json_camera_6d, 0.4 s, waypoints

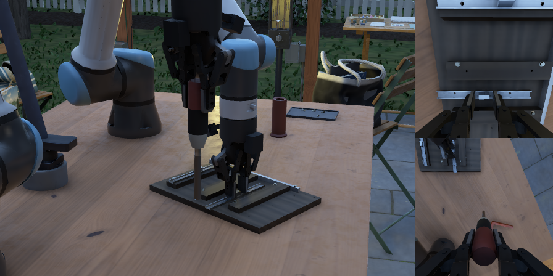R -14 -68 1025, 1 95 33, 72 22 -66, 31. L 61 95 1383, 0 95 32, 69 -23 69, 31. Camera 1324, 0 -95 -31
{"right": {"position": [-0.014, -0.068, 1.025], "rotation": [0.692, -0.243, 0.680, 0.722, 0.217, -0.657], "gripper": 0.031}, "left": {"position": [0.061, 0.095, 1.383], "rotation": [-0.722, -0.223, 0.655, 0.692, -0.226, 0.685], "gripper": 0.031}}

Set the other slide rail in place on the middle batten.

{"right": {"position": [-0.014, -0.068, 1.025], "rotation": [0.692, -0.243, 0.680, 0.722, 0.218, -0.657], "gripper": 0.010}, "left": {"position": [0.061, 0.095, 1.383], "rotation": [-0.722, -0.222, 0.655, 0.692, -0.226, 0.685], "gripper": 0.007}}
